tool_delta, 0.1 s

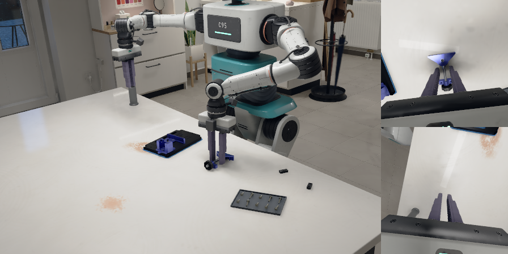R -302 525 1805, 0 100 0, -66 0 -75, 15. L 53 685 1333, -3 100 -5, 79 -1 -62, 30. Base. Camera 703, -2 38 92, 100 6 0

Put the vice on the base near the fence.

R500500500 L500499501500500500470 B500500500
